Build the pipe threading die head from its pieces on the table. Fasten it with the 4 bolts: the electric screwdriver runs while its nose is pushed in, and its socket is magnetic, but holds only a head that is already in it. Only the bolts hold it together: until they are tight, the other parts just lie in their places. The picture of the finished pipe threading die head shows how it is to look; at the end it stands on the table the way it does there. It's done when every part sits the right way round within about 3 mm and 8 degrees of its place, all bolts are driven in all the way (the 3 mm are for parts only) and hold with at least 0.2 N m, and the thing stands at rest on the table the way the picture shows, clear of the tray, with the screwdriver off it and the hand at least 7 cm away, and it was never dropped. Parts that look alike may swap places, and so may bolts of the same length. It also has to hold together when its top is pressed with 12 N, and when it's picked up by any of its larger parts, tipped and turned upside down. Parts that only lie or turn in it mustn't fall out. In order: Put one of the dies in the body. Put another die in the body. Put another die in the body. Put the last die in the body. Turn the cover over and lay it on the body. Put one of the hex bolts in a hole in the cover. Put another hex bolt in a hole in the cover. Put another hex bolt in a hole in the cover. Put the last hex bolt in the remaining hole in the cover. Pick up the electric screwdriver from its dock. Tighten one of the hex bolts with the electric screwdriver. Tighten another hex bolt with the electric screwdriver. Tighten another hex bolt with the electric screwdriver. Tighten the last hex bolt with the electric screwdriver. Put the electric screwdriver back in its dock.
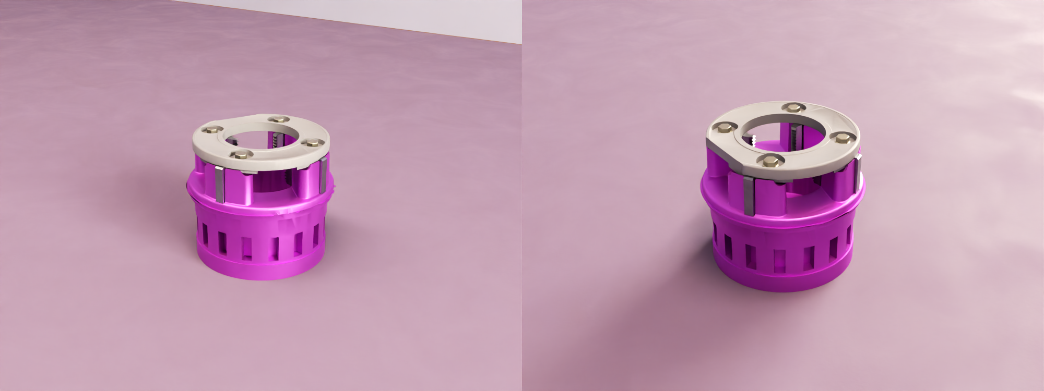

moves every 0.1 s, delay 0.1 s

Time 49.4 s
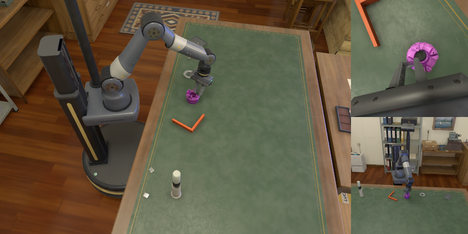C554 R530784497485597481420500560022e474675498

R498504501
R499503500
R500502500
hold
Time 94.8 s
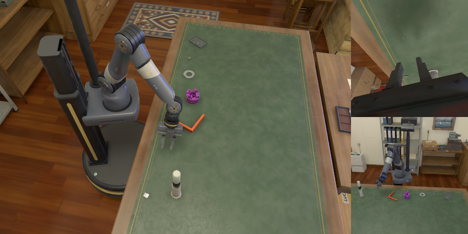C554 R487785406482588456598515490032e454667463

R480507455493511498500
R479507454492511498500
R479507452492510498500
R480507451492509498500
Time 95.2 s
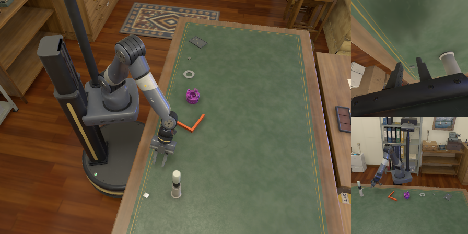C554 R477788386476584451595511472032e455672452

R480509451492509498500
R481511454492508497500
R485514463493506498500
R489515472495504498500
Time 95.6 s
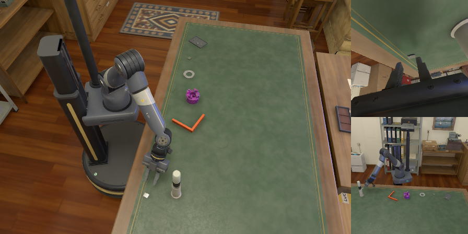C554 R468792365472579445591504458032e454679440

R496515486497502499500
R499513496
R501508500
hold
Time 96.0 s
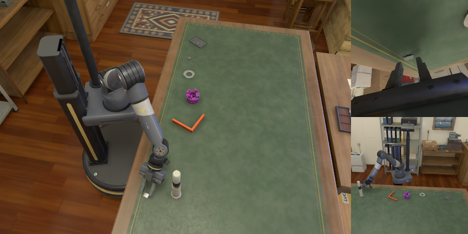C554 R465799358470576443589501455032e455685433

hold
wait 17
R500500500
R500502500
R500504500
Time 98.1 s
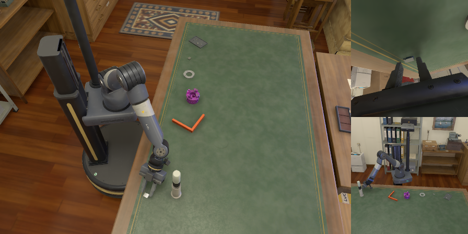C554 R465799358470576443589500455032e455685432

R500504499
R499503498500499500500
R498501498
R497500499
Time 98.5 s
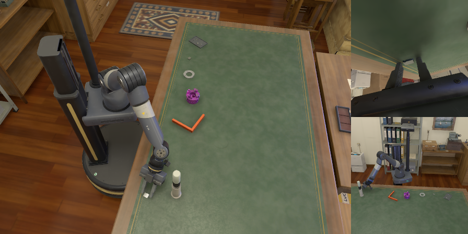C554 R465801357471576442589500455032e456686431

R497500498
R497500498
R500499501
hold
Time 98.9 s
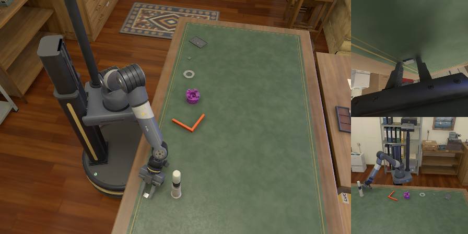C554 R464801356471576442590500456032e455687431

hold
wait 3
R500499501500500500468
hold
hold
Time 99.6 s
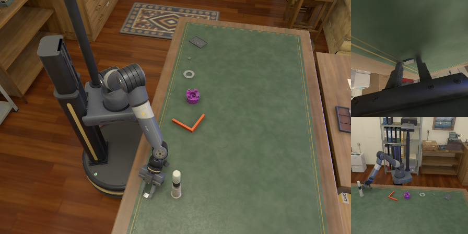C554 R465801356471576442590501455031e455686431

hold
hold
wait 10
R500495500
R500488501
